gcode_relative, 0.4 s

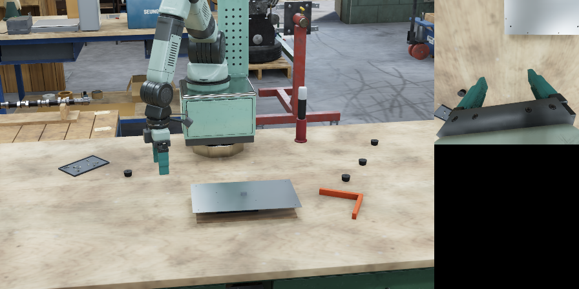R 378 -210 115, 1 0 -100, 99 16 1, 87. Camera 2013 -197 838, -92 9 -38, 10 99 -2

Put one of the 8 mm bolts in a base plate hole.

G91 G1 X-54.8 Y-80.7 Z8.1 A-0.2 B0.1 C4.0 S87.4
